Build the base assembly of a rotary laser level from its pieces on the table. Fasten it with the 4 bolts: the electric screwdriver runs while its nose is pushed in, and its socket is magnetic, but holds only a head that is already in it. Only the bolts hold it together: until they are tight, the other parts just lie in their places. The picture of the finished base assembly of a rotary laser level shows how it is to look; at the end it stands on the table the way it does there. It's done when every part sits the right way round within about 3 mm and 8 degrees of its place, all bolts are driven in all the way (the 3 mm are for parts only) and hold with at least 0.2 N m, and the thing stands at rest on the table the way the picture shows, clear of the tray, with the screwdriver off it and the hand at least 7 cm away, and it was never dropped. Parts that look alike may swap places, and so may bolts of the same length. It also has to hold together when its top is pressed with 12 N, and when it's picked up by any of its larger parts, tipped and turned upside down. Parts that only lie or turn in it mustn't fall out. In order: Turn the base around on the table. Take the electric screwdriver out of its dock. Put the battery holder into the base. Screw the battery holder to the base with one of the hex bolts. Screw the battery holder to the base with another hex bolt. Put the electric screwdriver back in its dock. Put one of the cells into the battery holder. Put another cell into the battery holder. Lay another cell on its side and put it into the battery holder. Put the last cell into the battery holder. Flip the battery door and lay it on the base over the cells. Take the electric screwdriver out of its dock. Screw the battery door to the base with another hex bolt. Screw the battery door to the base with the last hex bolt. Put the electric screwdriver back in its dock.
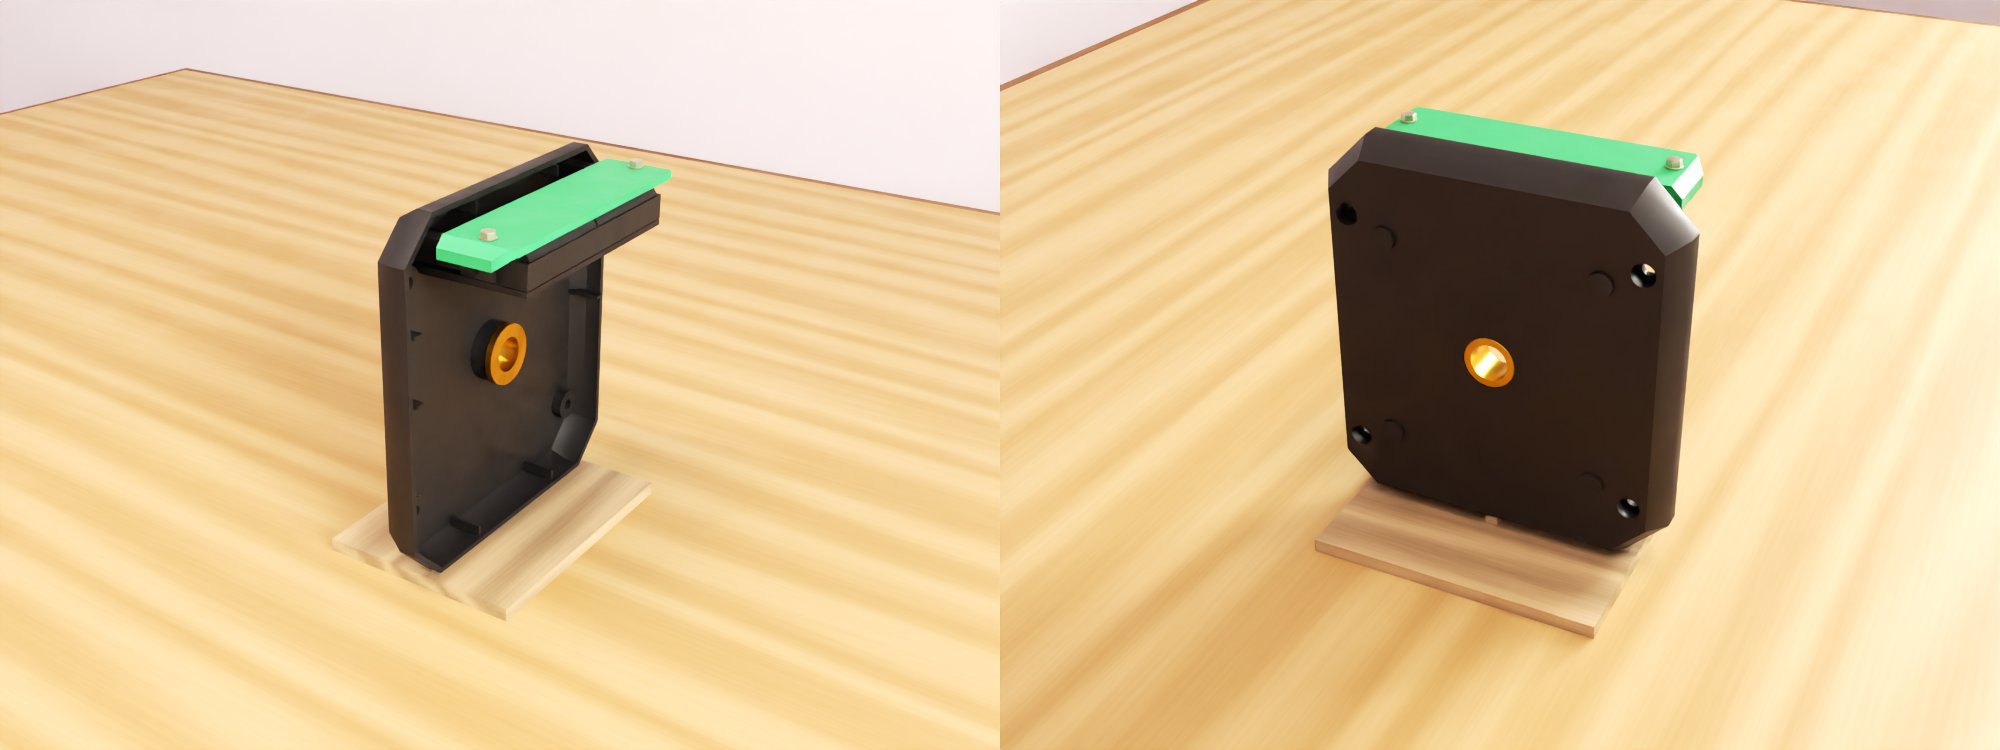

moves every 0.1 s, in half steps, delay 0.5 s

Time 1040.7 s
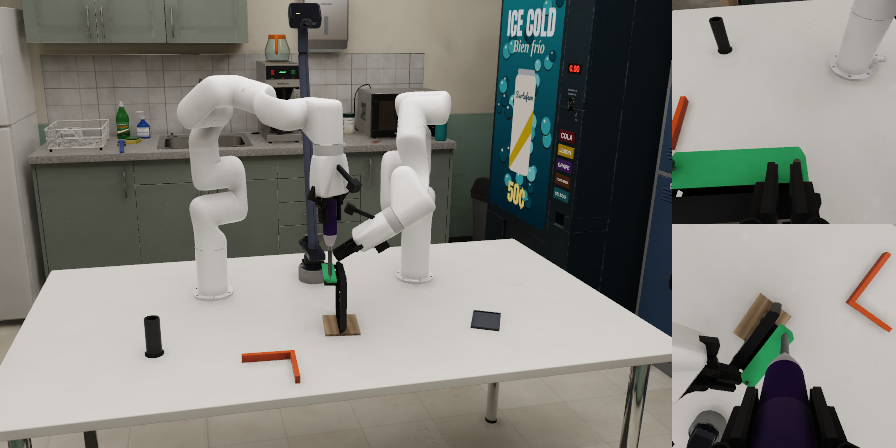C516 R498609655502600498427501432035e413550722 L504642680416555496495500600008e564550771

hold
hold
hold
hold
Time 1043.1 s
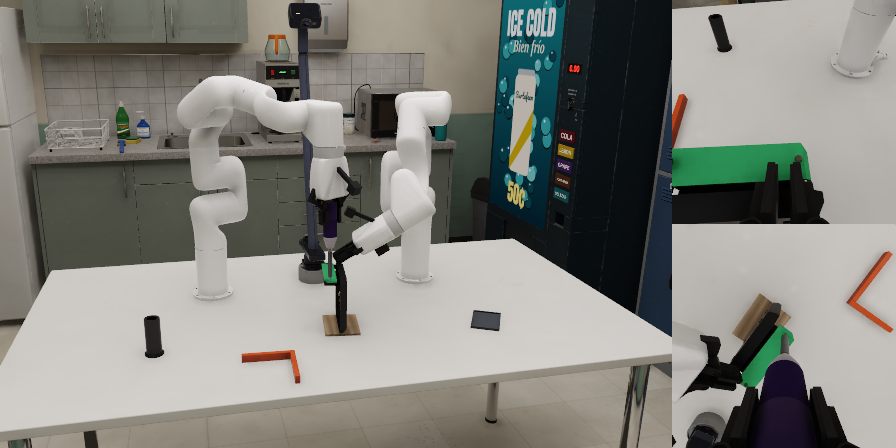C516 R498610655502600498427500432035e413550723 L504644680416554496495500600008e564550769

R500512500
hold
L500508502
hold
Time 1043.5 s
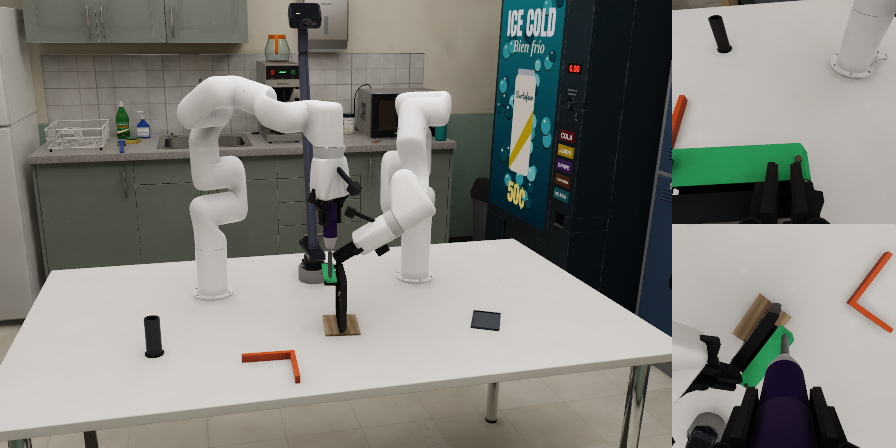C516 R499611655502600498427501432035e413550722 L504644680416554496495500600008e564550769

L500510502
hold
hold
hold
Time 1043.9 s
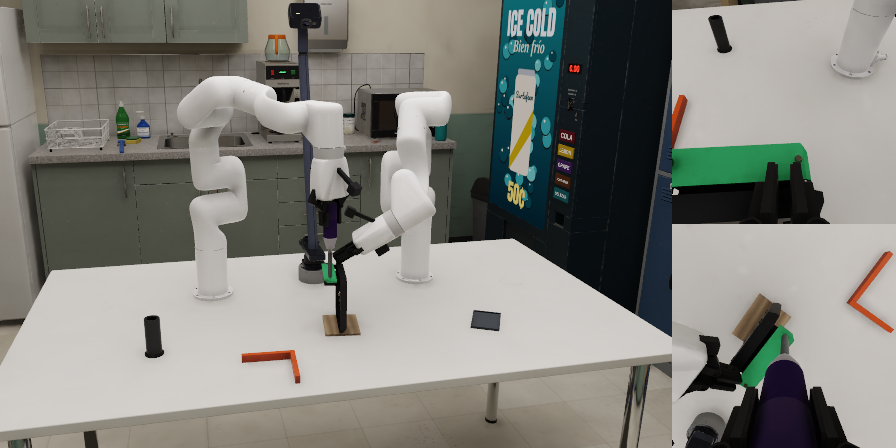C516 R499611655502600499427501432035e413550722 L504644680416554496495500600008e564550769

R500512502
hold
hold
R500510500
